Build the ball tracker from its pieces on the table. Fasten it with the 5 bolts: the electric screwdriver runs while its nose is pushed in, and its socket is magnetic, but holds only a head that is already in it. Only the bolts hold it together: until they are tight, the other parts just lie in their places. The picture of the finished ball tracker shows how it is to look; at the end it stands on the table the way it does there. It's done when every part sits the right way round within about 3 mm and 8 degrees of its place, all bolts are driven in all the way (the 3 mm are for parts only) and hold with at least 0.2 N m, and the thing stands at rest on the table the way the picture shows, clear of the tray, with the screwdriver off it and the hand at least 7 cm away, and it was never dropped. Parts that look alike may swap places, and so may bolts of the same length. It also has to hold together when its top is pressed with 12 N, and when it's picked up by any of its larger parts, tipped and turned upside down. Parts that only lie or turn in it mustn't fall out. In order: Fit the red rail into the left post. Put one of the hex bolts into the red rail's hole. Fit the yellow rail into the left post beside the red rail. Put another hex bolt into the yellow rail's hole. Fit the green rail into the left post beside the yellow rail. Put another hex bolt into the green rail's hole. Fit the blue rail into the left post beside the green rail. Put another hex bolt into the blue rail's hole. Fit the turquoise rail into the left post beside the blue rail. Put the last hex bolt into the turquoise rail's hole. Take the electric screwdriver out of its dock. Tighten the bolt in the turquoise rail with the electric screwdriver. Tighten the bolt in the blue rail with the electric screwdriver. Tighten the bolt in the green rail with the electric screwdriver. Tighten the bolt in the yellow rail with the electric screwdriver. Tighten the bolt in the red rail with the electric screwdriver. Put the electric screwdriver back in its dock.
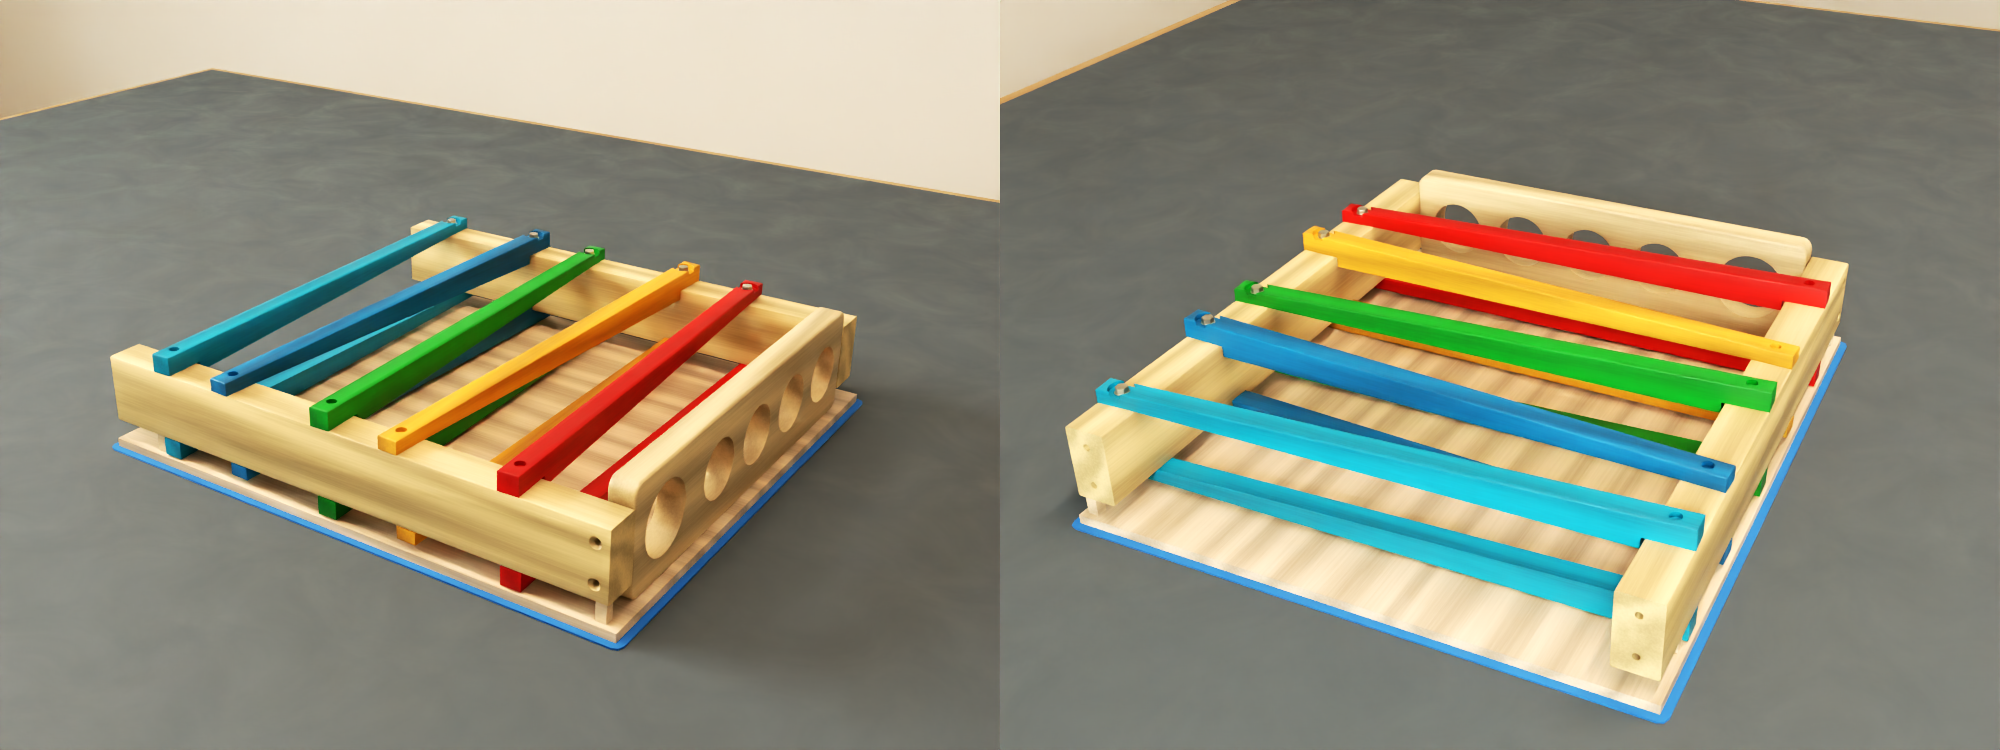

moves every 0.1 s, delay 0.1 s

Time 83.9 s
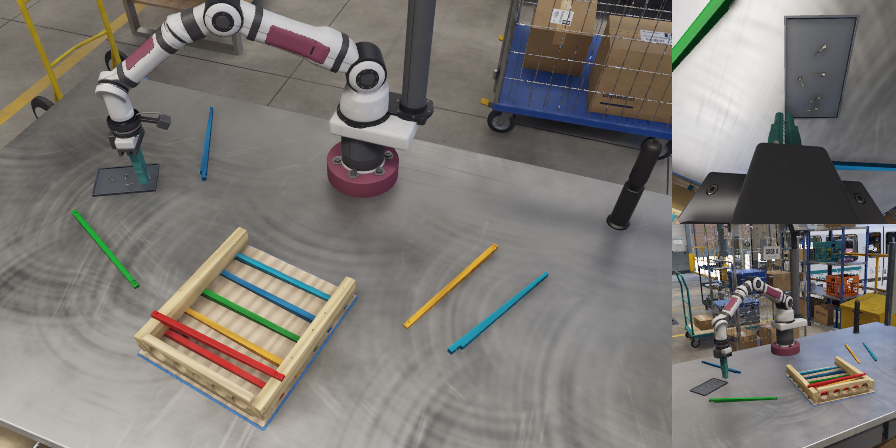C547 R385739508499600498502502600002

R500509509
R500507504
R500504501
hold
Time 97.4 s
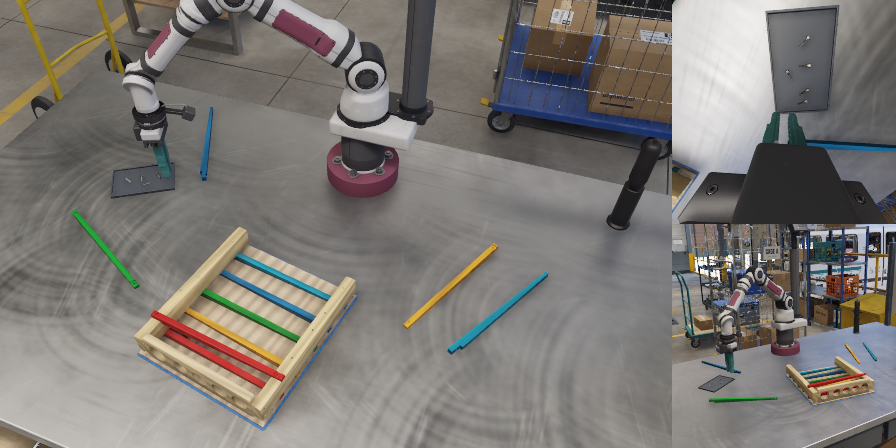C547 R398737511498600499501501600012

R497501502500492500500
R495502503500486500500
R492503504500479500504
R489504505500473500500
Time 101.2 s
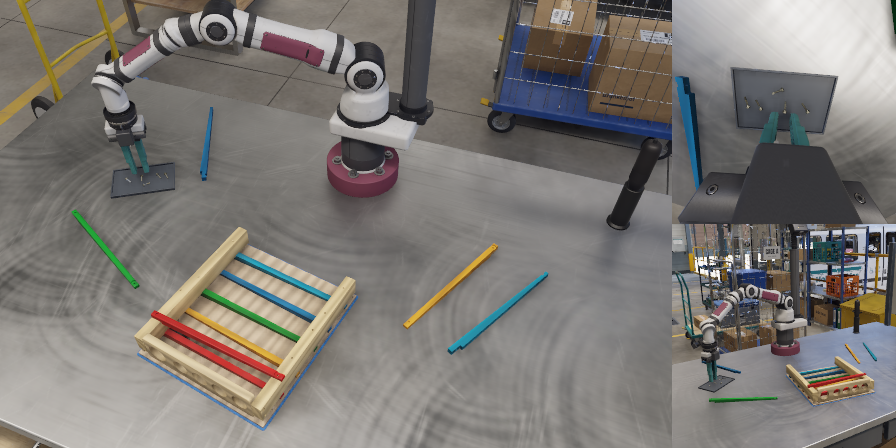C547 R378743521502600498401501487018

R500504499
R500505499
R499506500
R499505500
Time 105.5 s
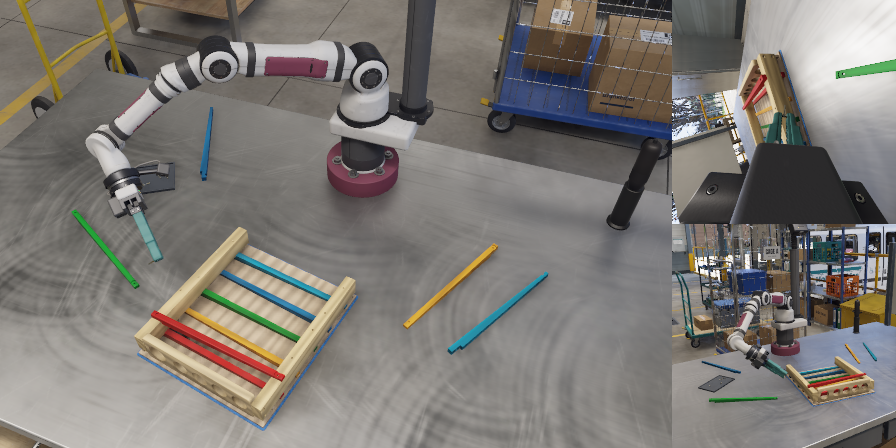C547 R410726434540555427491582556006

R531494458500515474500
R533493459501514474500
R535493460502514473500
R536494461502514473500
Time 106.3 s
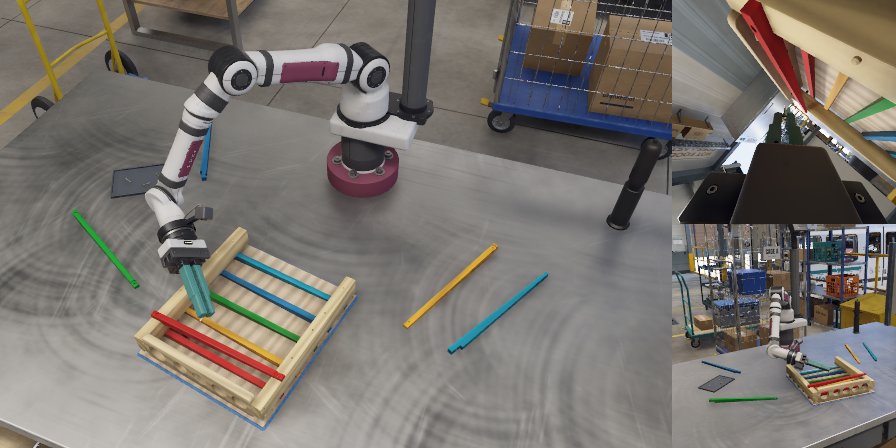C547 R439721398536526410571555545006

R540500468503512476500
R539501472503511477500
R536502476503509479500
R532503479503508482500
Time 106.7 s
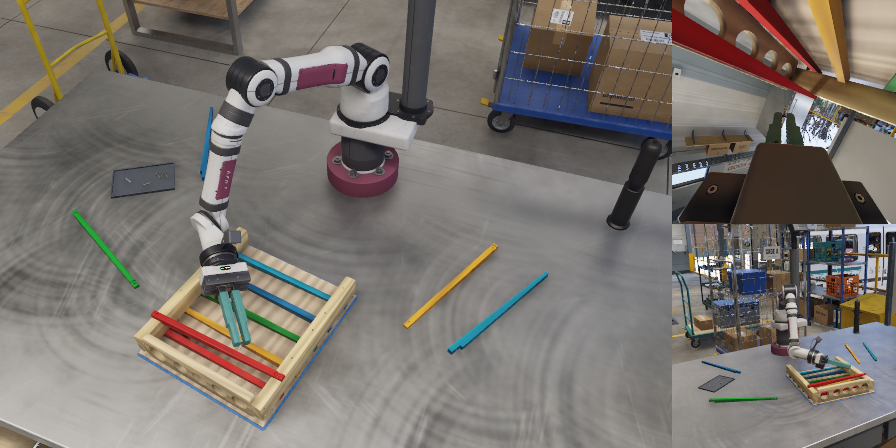C547 R456720383528519406592523532006

R526504484502506486500
R519506490501505490500
R511507494501503494500
R506507497501501497500
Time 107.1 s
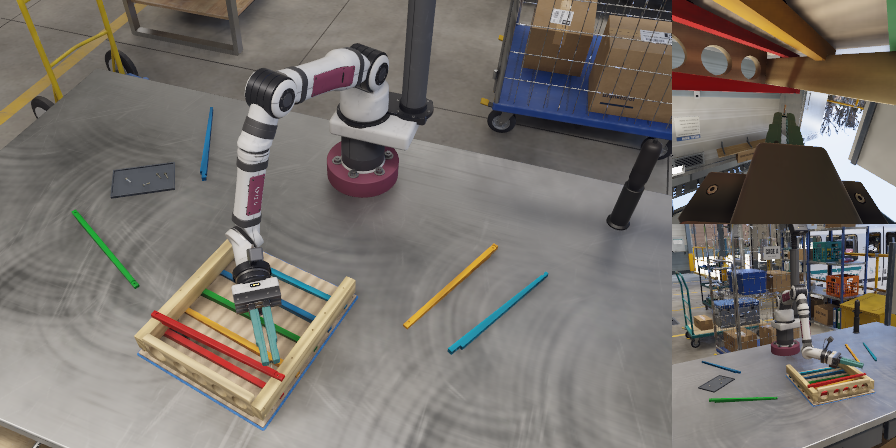C547 R467722375522516404597501523006

R502506499
R501505500
hold
hold
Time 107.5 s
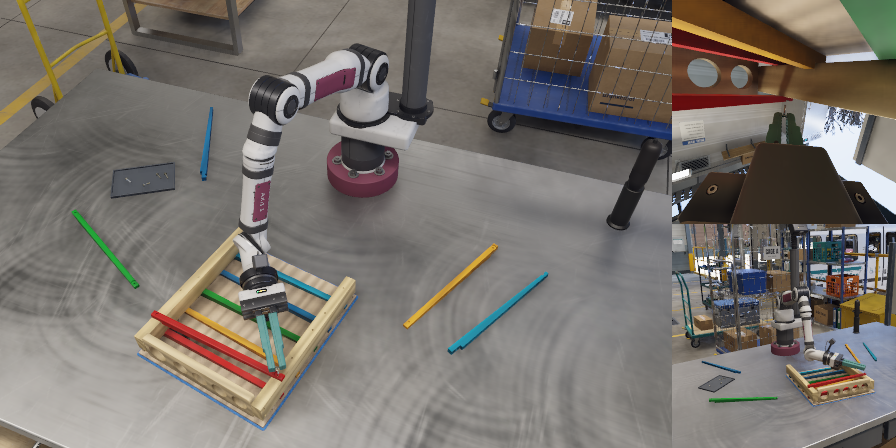C547 R469725375522516404598498522006

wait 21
R499501500
hold
R500501500
R500502500
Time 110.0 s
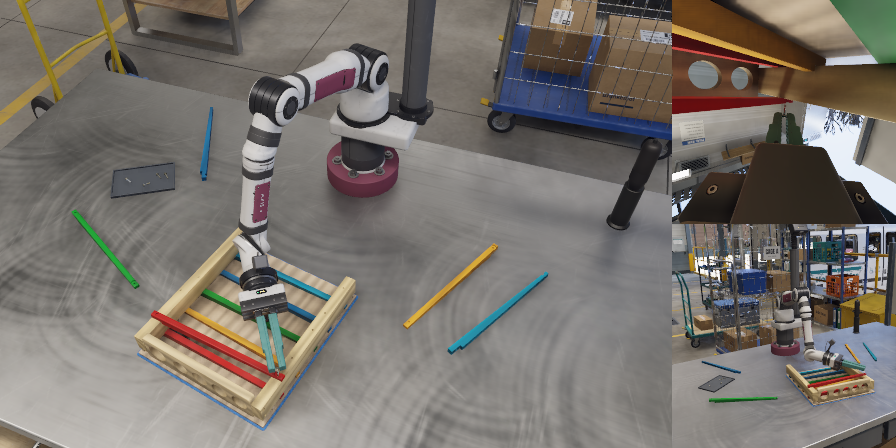C547 R468725375522516404598499522006

R500503500
hold
R499502500
R499502500
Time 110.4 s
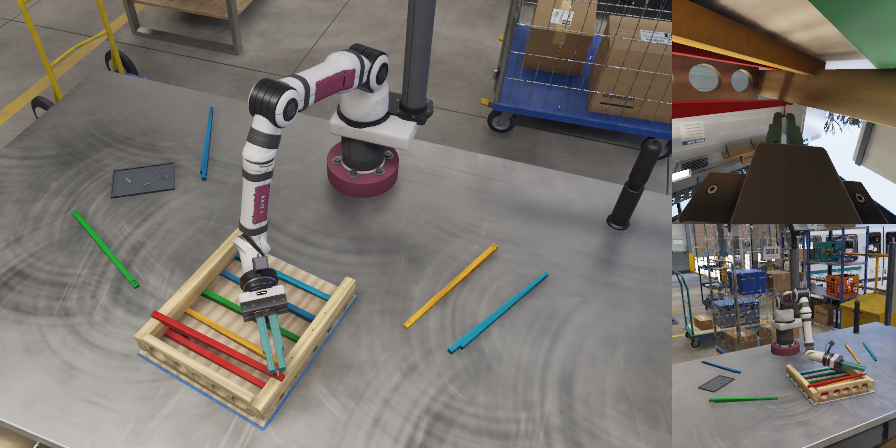C547 R468726375522516404598499522006

R500502501
R500502501
R500502500
R500502499
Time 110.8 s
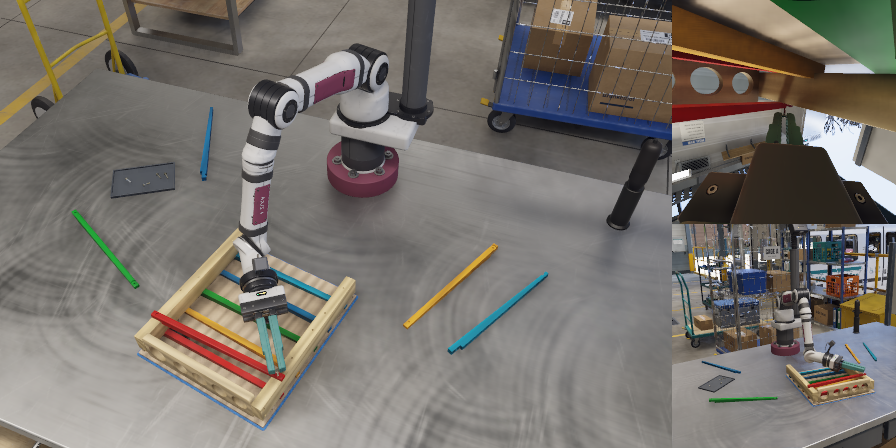C547 R468727375522516404598499522006

hold
R500501500
R500502500
R500502500
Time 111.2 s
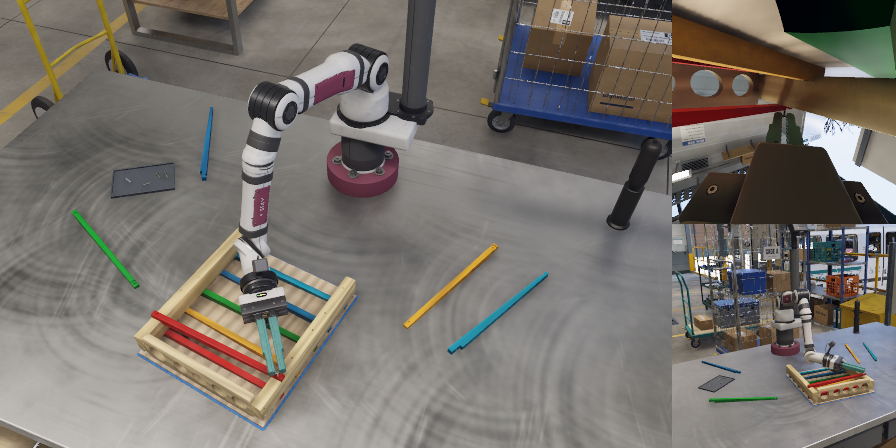C547 R468728375522516404598499522006

R499502500
R499502500
R500502500
hold
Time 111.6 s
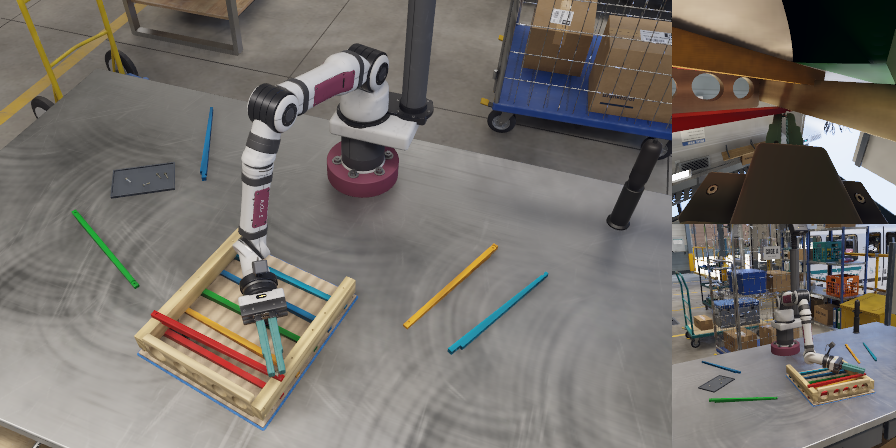C547 R468728375522516404598499522006

hold
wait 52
R500500500500500500514
R500500500500500500508
hold
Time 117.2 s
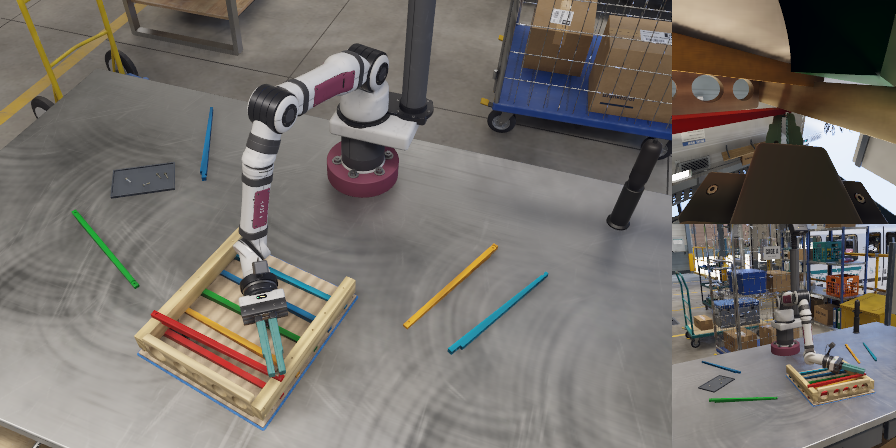C547 R468729375522516404598499522010

hold
hold
hold
hold
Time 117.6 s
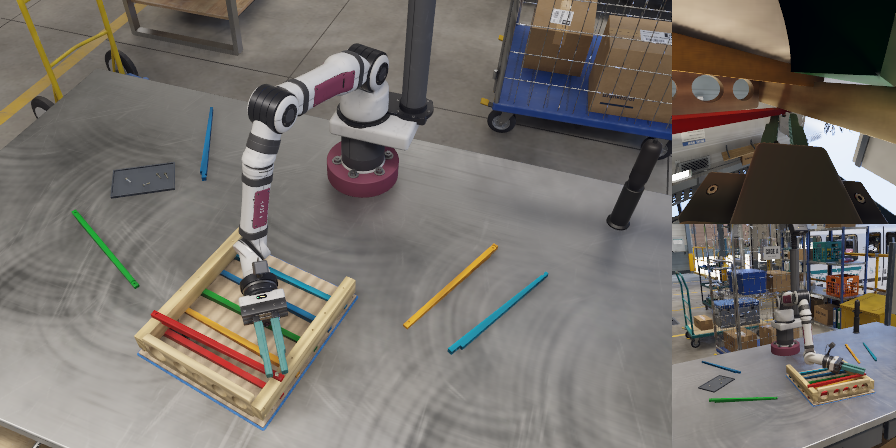C547 R468729375522516404598499522014

R500497500
R501494500
R505490501501498500500
R510487501502494500505
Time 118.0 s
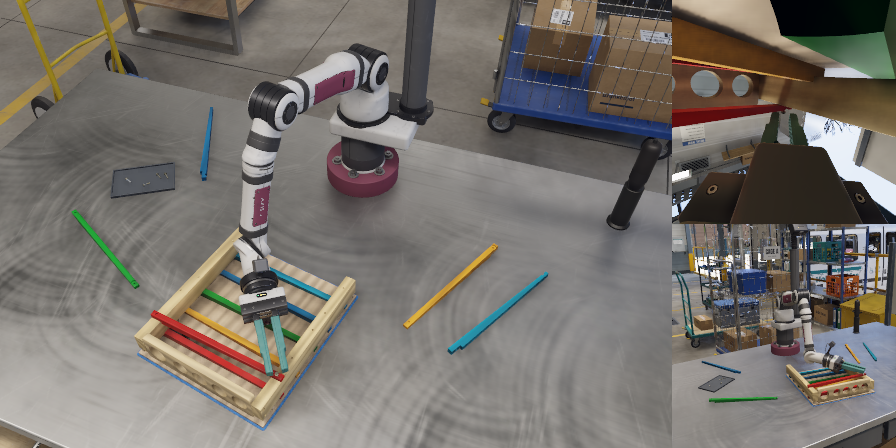C547 R469727375522516404598498522014

R520486503504488500500
R530487506507482500503
R541490509510475501500
R548493512512470502500
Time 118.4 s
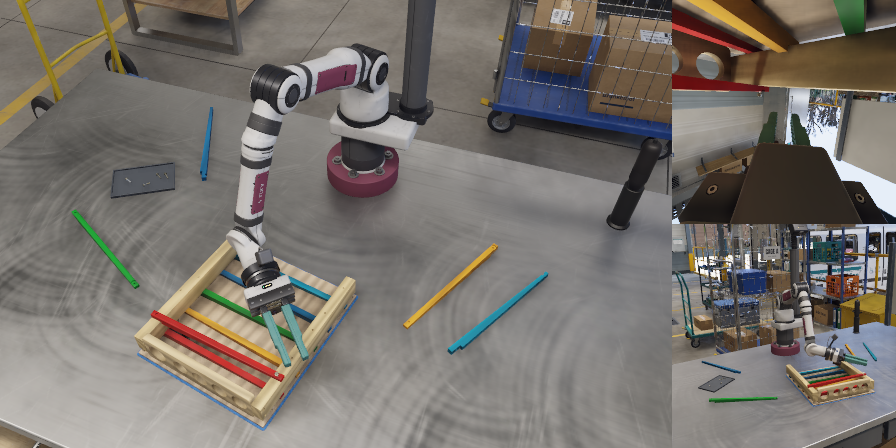C547 R479721376541524412591496541017

R551497515513469504500
R551500518514468507504
R550501521514468509500
R549503524513469511505
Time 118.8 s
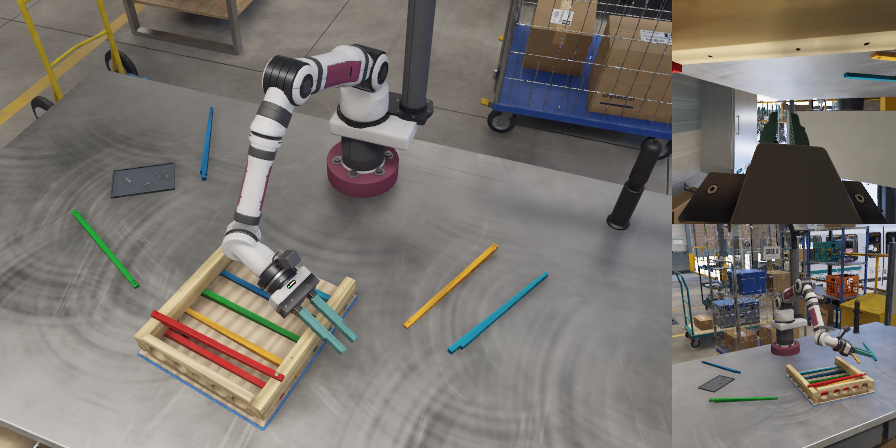C547 R501720383572543446564490576017

R549504526512470513500
R547505528511470515500
R546505530509471517500
R545505532506471519504
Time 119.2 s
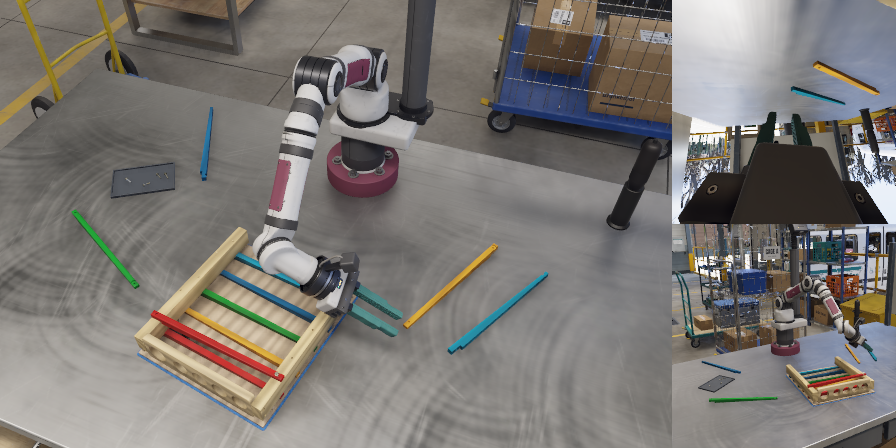C547 R522722394575565489528484595022

R543506534503471520500
R539507536501472521500
R537508539497473521500
R535510541494473520500
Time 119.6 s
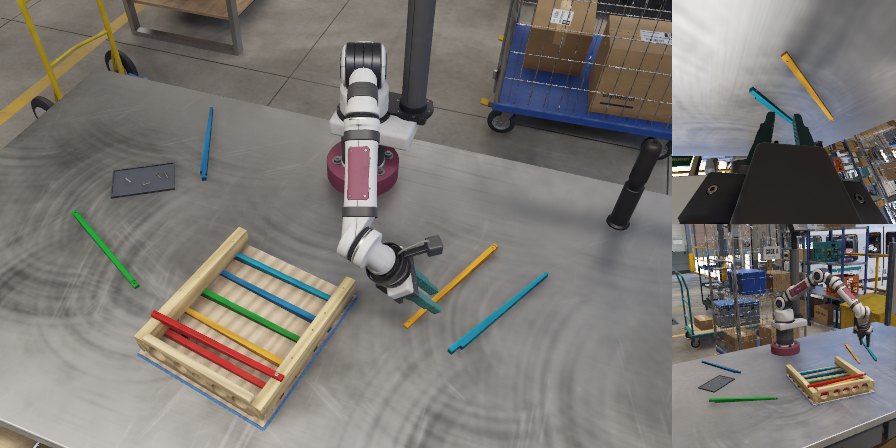C547 R541725408549585518493484598026

R533512542491473520500
R531513542489474518505
R528515541487475515500
R524515539486477512497
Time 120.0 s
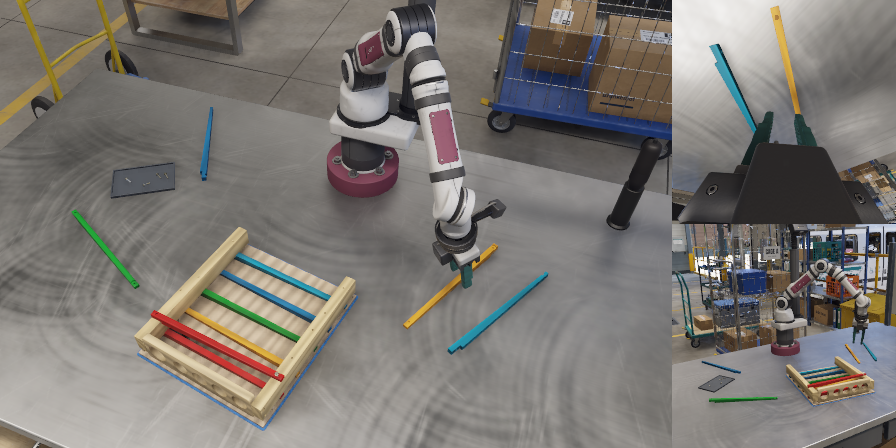C547 R555731426515597516458491590031

R518515533488481509500
R512515525490485506500
R507513517493490503500
R503510510497495501500
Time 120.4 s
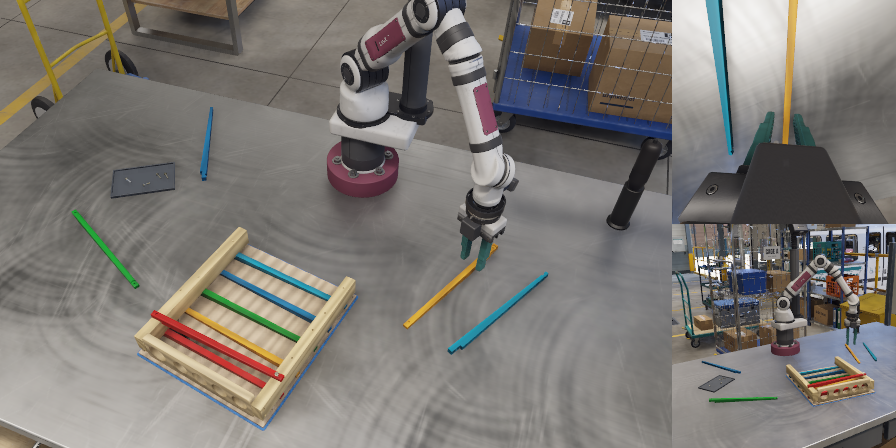C547 R563737439500600500436500577028

R501507505499498500500
R500505501
R500503500
hold
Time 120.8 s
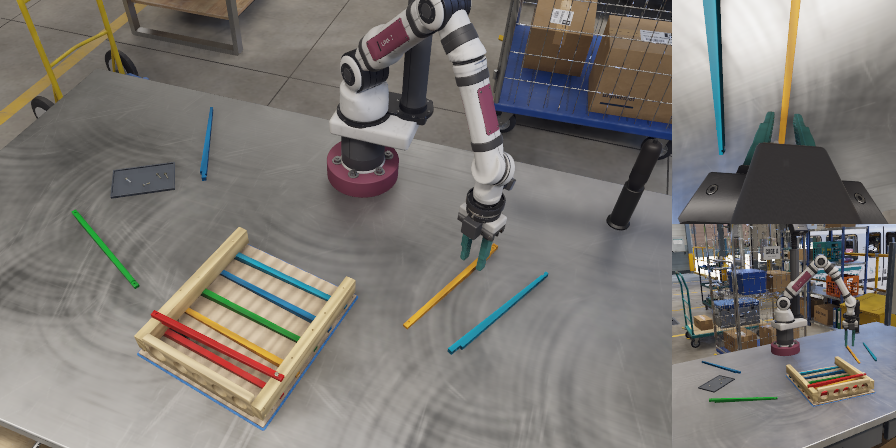C547 R563740441500600498434501575028

hold
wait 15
R500502500
R500504501500500501497
R500507501500500501507
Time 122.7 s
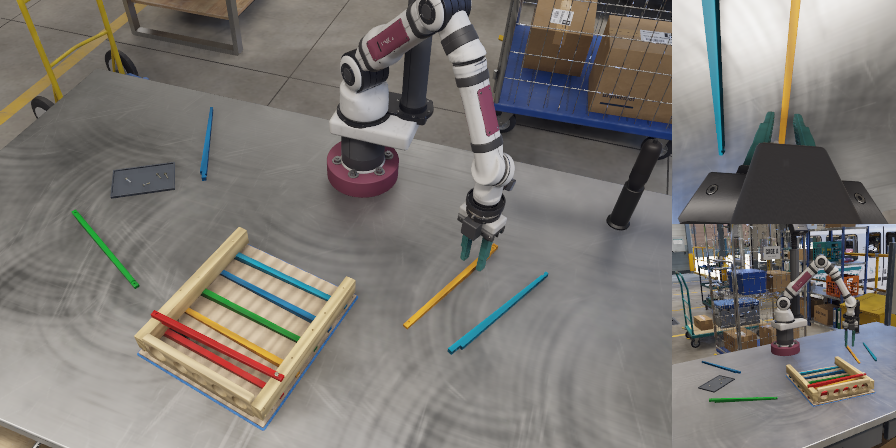C547 R563741441500600498434501575028

R499510500500500500504
R499511500
R500509501
R500506500499500500500
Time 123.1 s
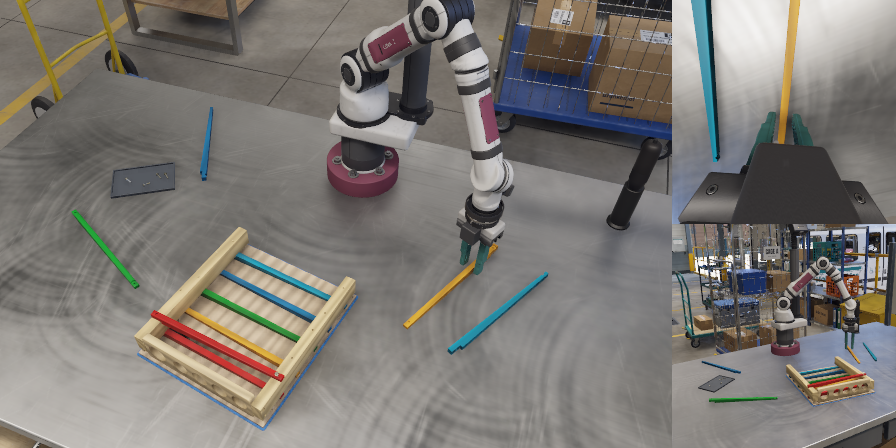C547 R563745441499600499434500575022

R500503500
R500501500
hold
R500500500500500500478
hold
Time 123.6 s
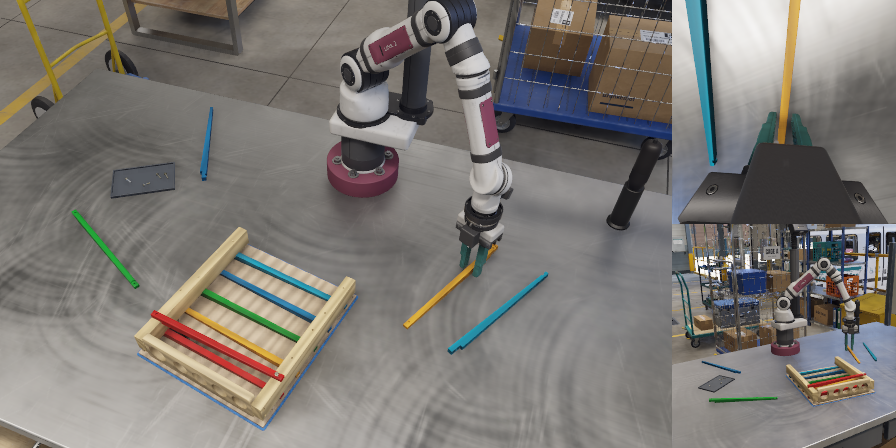C547 R563746441499600498434501575022

hold
hold
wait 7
R500499499
R500497499
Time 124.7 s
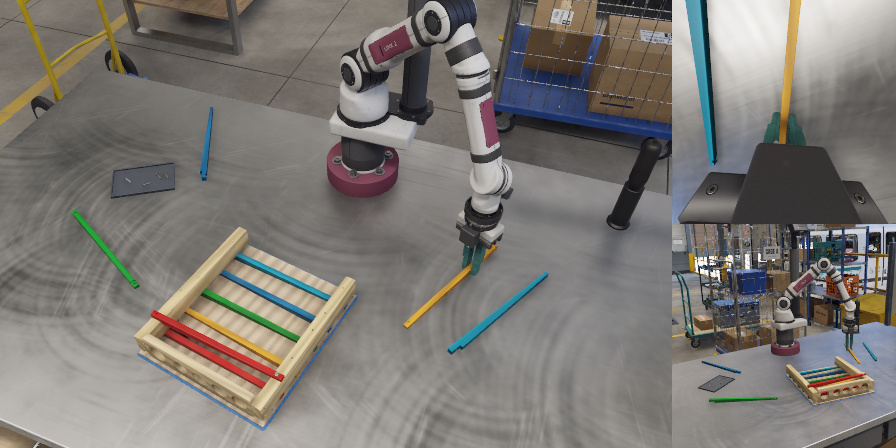C547 R563746441499600498434501575010

R499493499
R498488498500501500500
R495484494500503500500
R491480487500506500500
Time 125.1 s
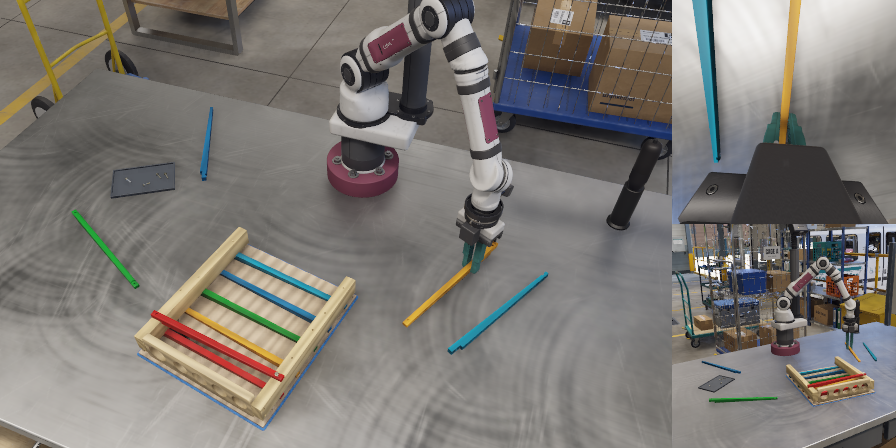C547 R563743441499600498434501575010

R485478479500510501500
R479477472500513501500
R474478467500515501500
R470481464500516501500
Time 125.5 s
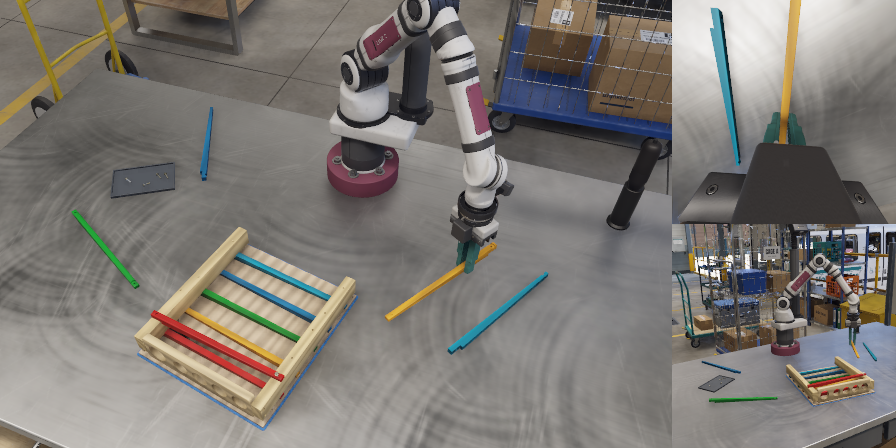C547 R556734432499600498446501584010

R466485464499517501500
R462488467499518501500
R459491469499518501500
R457493470499517501500
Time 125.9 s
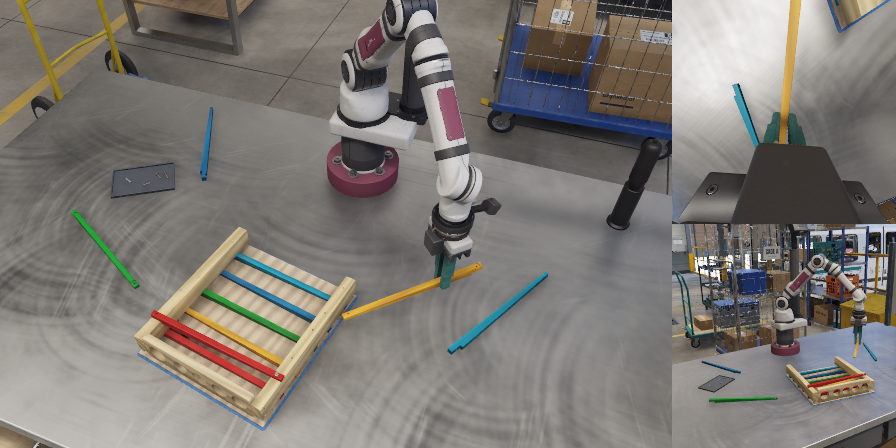C547 R541727417499600499469501595010

R456494472500517502500
R455495474500517502500
R454495476499517501500
R453495480499516501500
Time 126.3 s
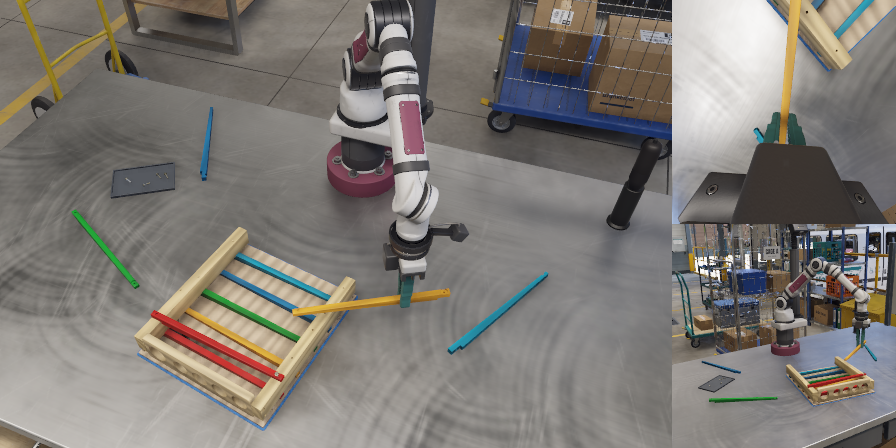C547 R522724405498600500494500600010

R452495483499516501500
R452496484499516501500
R451498486500516502500
R449501489500516502500
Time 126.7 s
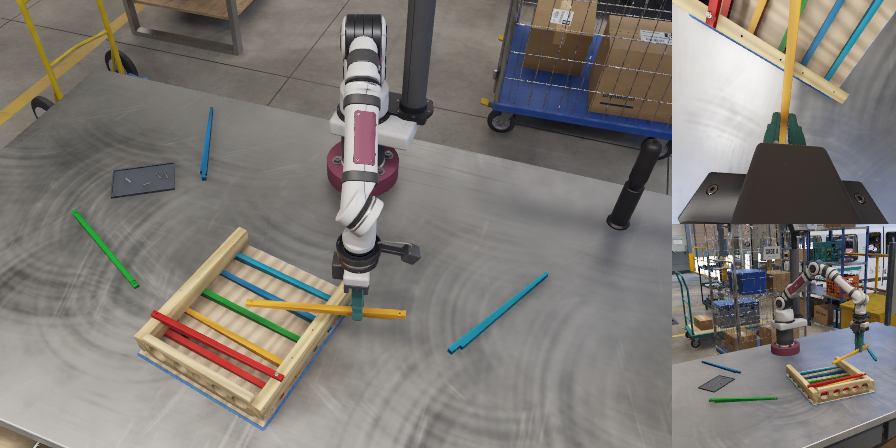C547 R501721398498600500519501598010

R448505492499515501500
R449509495499515501500
R452511497500514501500
R455512498500512501500
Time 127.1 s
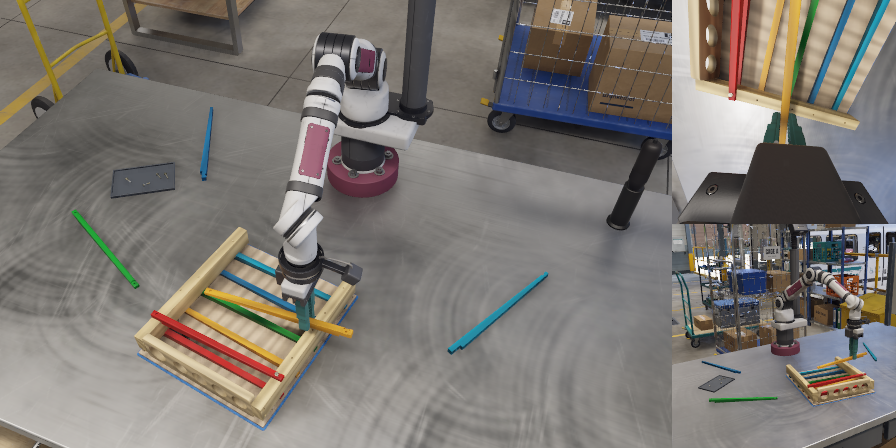C547 R478723395497600501541501591010

R462513500500510501500
R471513500500508501500
R480513500500506501500
R488511500
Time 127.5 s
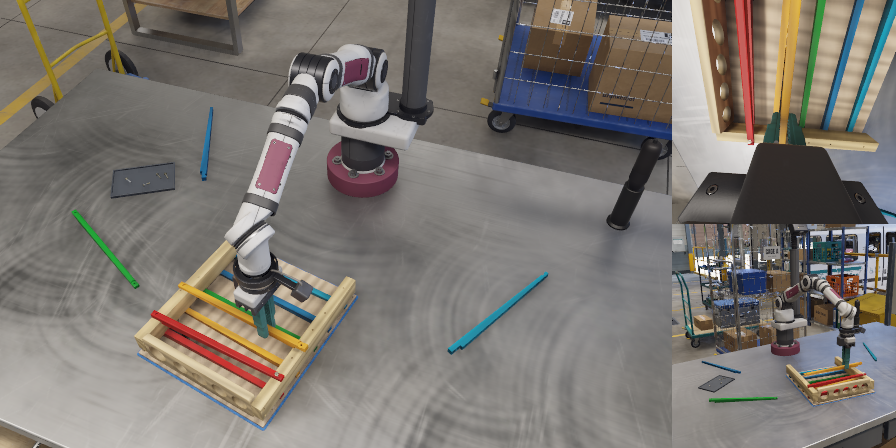C547 R462728395497600502555500583010

R495509499499501501500
R498507499
R500504500
hold
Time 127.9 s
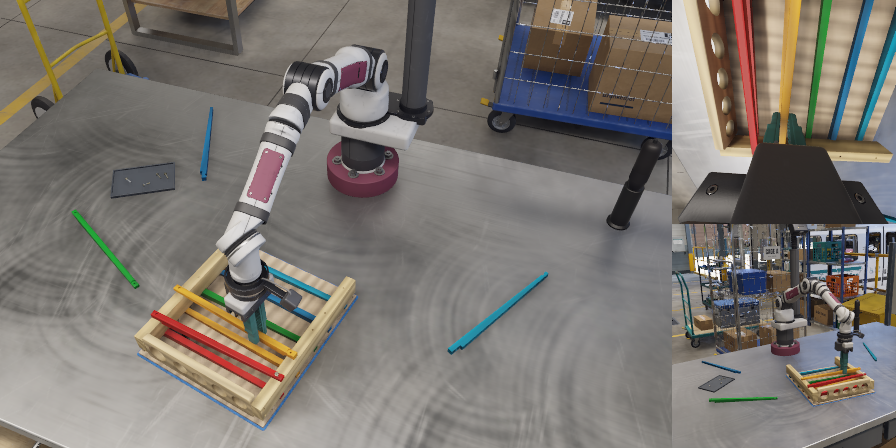C547 R459732395496600501558501582010

R500500500
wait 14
R500501500
R500501499500501500500
R501501499
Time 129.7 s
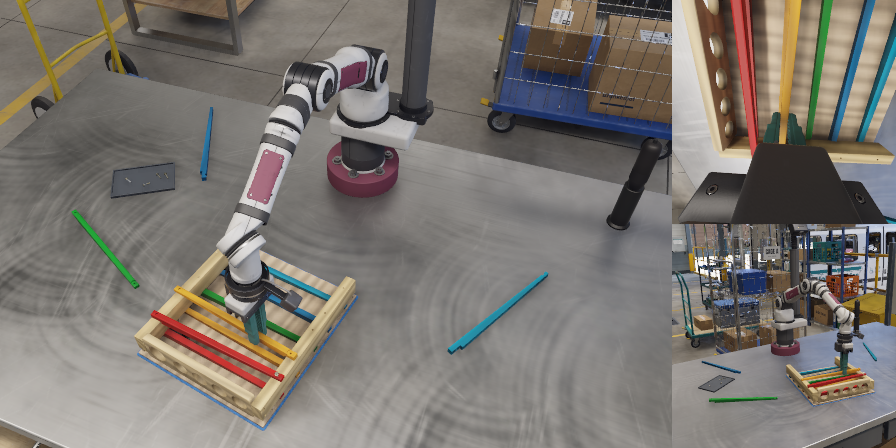C547 R459733395496600501558501582010

R501502499500500501500
R501502499
hold
R500501500
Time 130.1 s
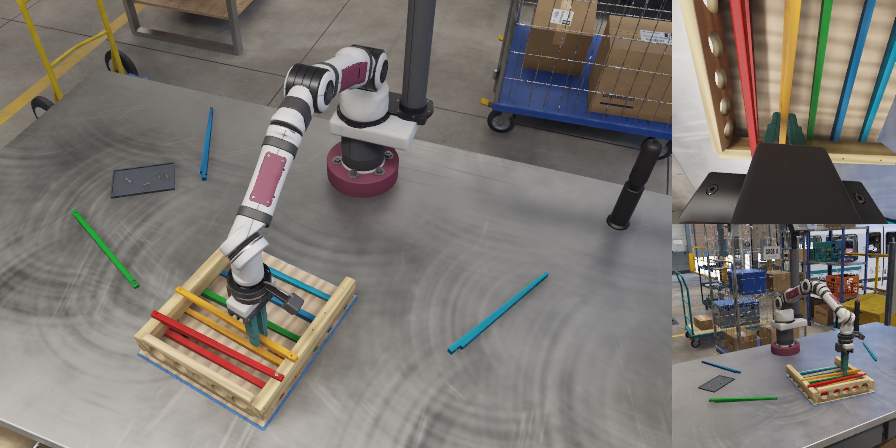C547 R459733394495600501558502581010

R500502500
hold
hold
hold
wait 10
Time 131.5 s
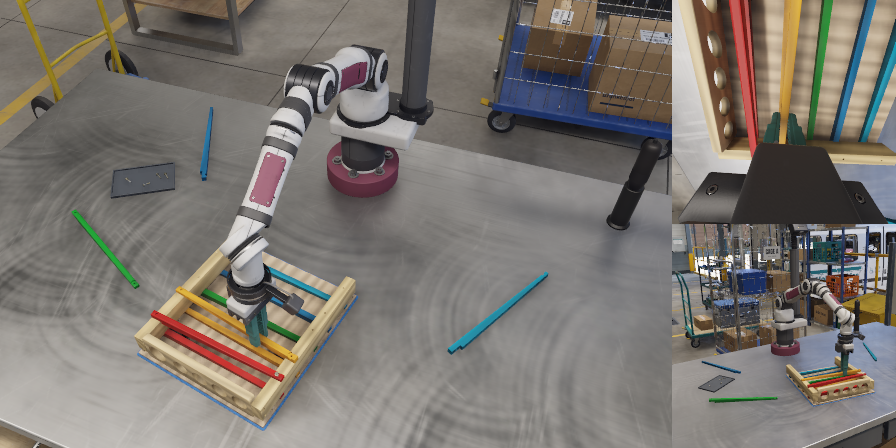C547 R459734394496600501558502581010

R501500500
hold
R501499500
R500499500499500500500
R500500500
hold
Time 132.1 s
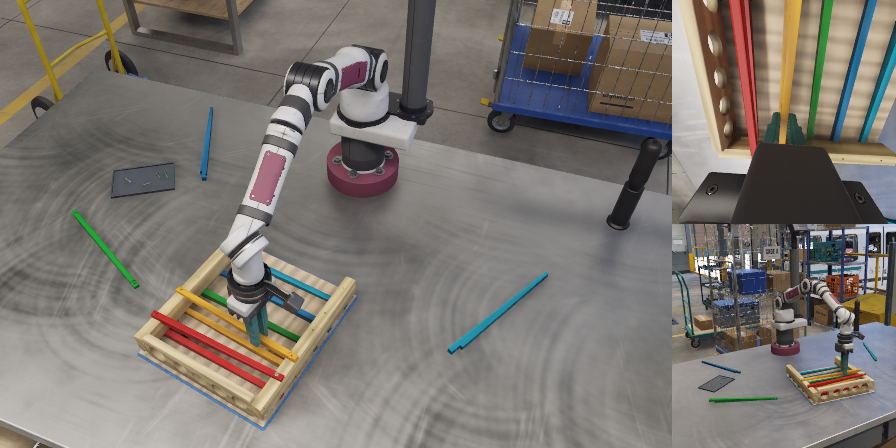C547 R459734395495600500558502581010

R500501500
hold
hold
hold
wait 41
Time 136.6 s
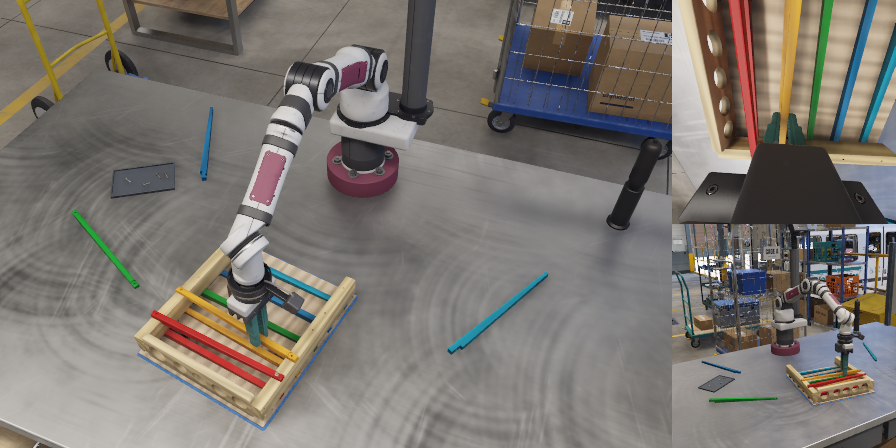C547 R459734395495600500558502581010

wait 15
R500501500500500500514
R500501500500500500509
hold
hold
R500499500
R500496500
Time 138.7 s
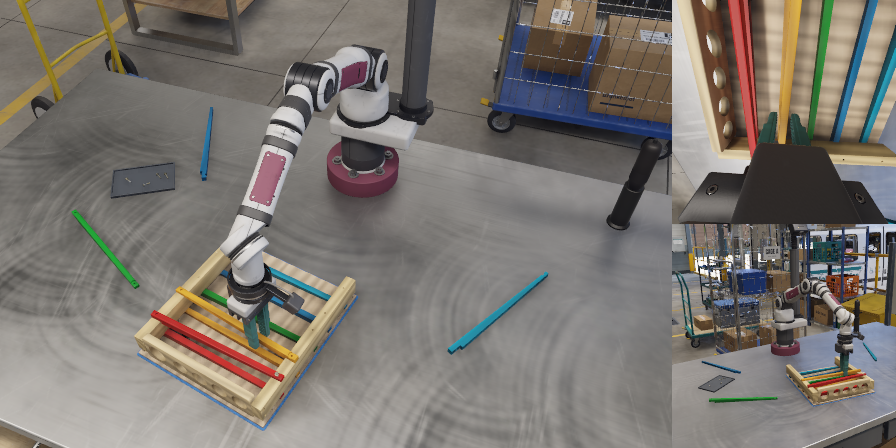C547 R459734395496600500558502581019

R500493500
R500489500
R497486501501498500500
R491485504501495500500
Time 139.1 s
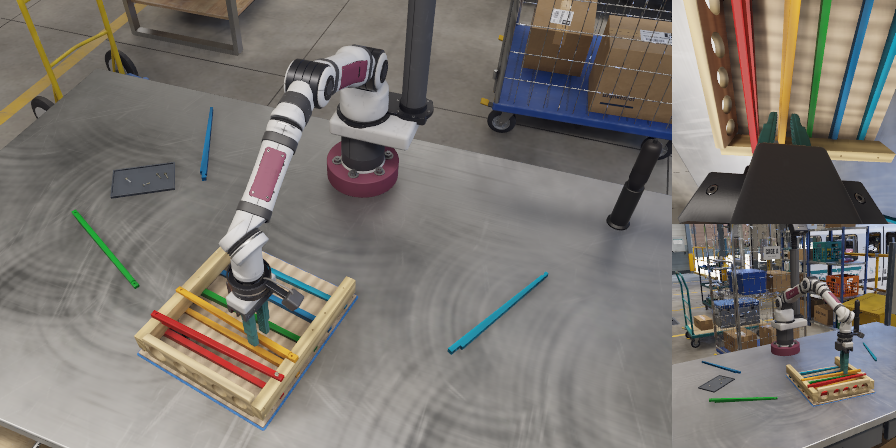C547 R459731395495600500558503581019

R483487509500491500503
R473491516500485500500
R465494521501479500500
R460497525501476500500
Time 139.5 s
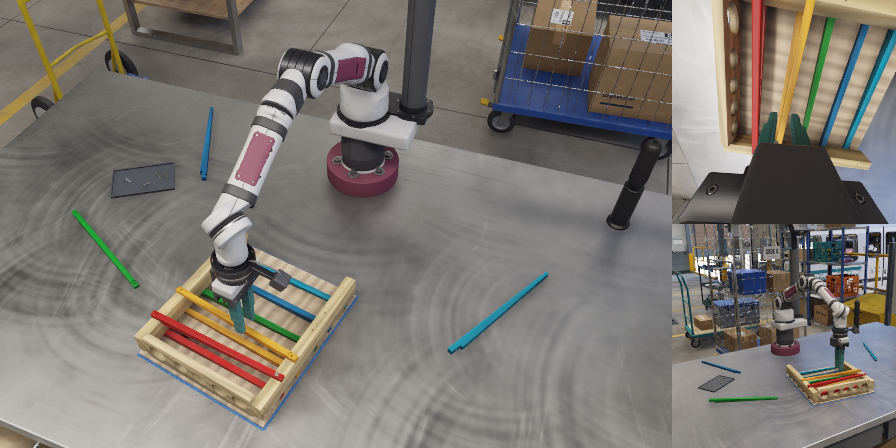C547 R452725399496600500546502589019

R458499528501474500503
R458500531501473500495
R459501533501473501500
R462502534502473501500
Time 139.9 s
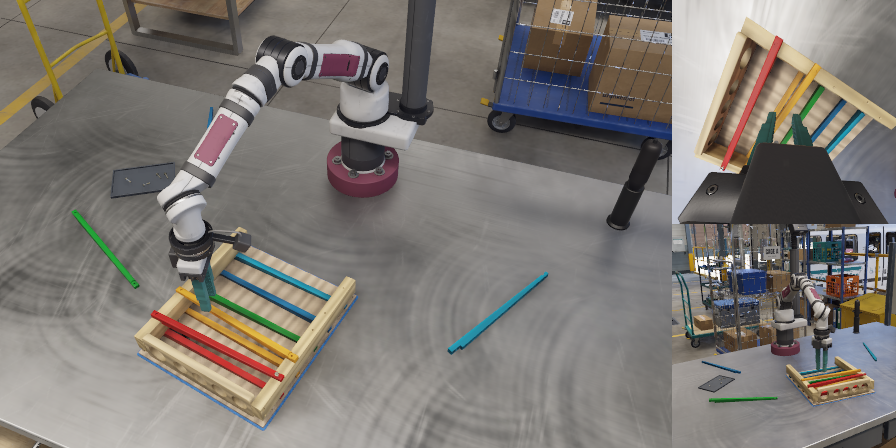C547 R434725411497600499508501600023

R463503535502472500500
R463504538501472500500
R464504540501473501500
R466504541501473501500
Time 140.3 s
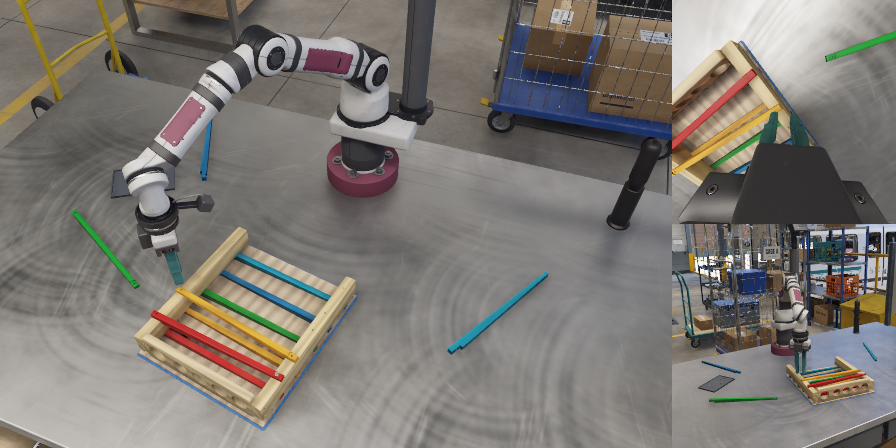C547 R418726428498600499467500594017

R469504541501473500500
R472505541501473500500
R474506542501472500503
R474506545501472501500
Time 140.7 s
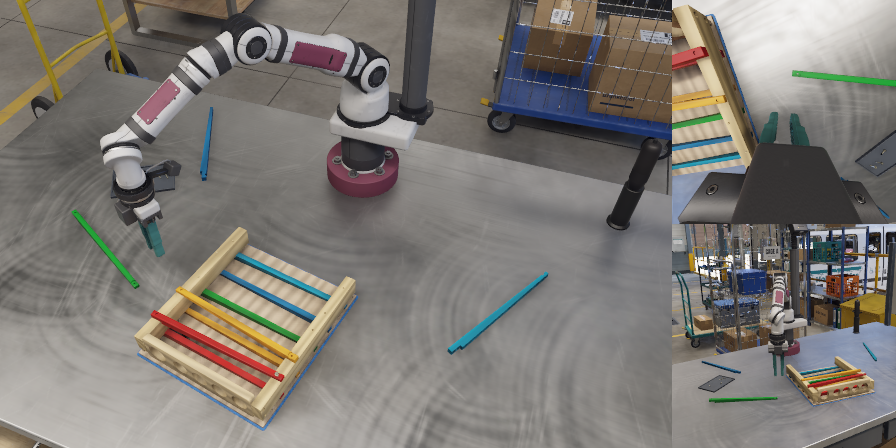C547 R405728446499600498432500573017

R476506547501472501500
R480506548501472500495
R483506548501472500500
R484505548501472501500
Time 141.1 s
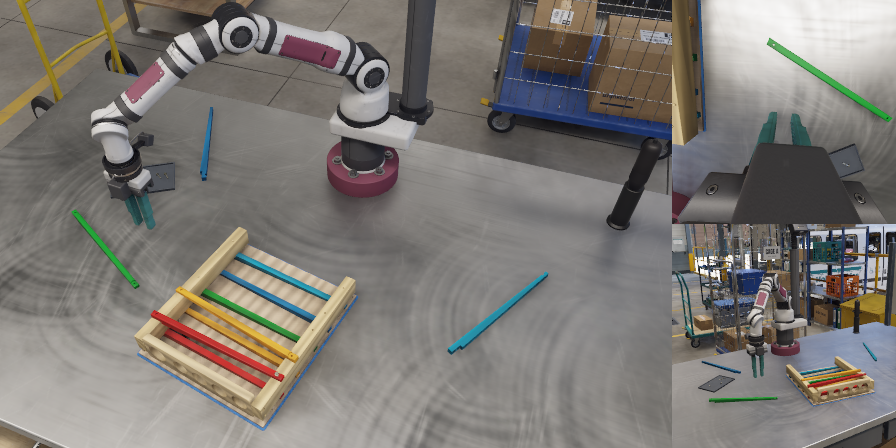C547 R395730467500600498407501538018

R487506548501473501500
R489507549501473500500
R490507550501472500500
R492509550501472501500
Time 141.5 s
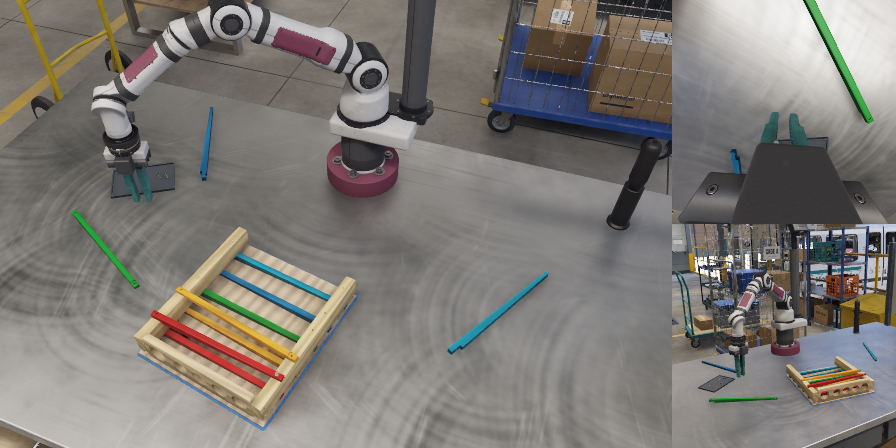C547 R389733489501600498400501497015

R495511548501474501500
R496510545501476500500
R498508540501478500500
R499508532501482501500
